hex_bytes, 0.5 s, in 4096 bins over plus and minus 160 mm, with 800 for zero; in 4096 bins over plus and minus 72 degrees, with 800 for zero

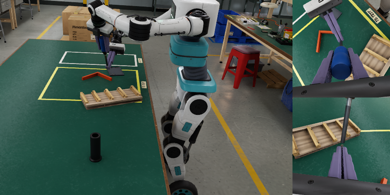R -180 605 1533, -15 55 -82, -98 0 18, 2. L -194 469 1450, 8 89 45, 90 14 -42, 35. Base. Camera 724, 3 46 89, 100 -7 0

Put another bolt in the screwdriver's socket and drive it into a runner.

800800800800800800FF87F77FD857800800800FF8800800800
